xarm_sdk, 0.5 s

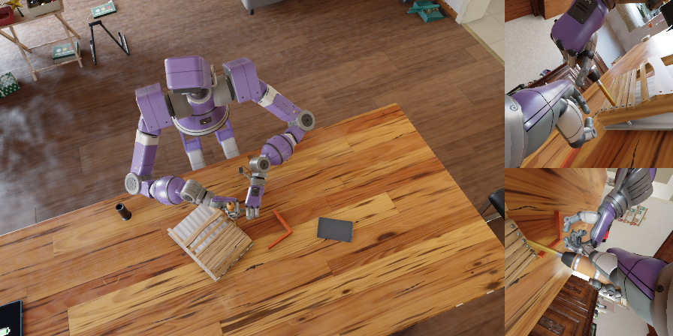R 558 -22 971, 92 15 -36, -18 98 -5, 0, tips 66 96 78, 21 32 75, 5 28 62, -11 28 52. L 500 41 865, 39 -22 -89, -77 45 -45, 2, tips 18 -34 106, 18 -60 108, 7 -43 74, -10 -40 66. Base. Camera 1224 -98 2397, -52 12 -84, 34 94 -7
right.set_servo_cartesian([557.9, -22.4, 970.7, -172.3, 68.8, -162.2])
right.set_gripper_position(0)
right.move_thumb(66.3, 95.6, 78.3)
right.move_index(21.3, 31.6, 75.1)
right.move_middle(5.1, 28.4, 61.9)
right.move_ring(-11.3, 27.5, 52.3)
left.set_servo_cartesian([499.5, 40.8, 865.5, -153.1, 0.2, -120.1])
left.set_gripper_position(18)
left.move_thumb(17.7, -34.4, 106.2)
left.move_index(18.1, -59.6, 108.2)
left.move_middle(6.5, -43.3, 73.6)
left.move_ring(-10.0, -40.2, 65.9)
base.move(0.0, 0.0, 0.0)

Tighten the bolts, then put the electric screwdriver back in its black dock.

right.set_servo_cartesian([556.7, -24.7, 964.3, -172.4, 68.5, -162.4])
right.move_thumb(64.4, 95.5, 79.9)
right.move_index(20.9, 31.5, 69.4)
right.move_middle(5.7, 30.2, 59.1)
right.move_ring(-11.5, 29.7, 50.2)
left.set_servo_cartesian([499.3, 40.8, 865.6, -153.1, 0.2, -120.1])
left.move_thumb(17.7, -34.5, 106.2)
left.move_index(18.1, -59.4, 108.1)
left.move_middle(6.5, -43.5, 73.8)
left.move_ring(-10.0, -40.1, 65.4)
base.move(0.0, 0.1, 0.0)
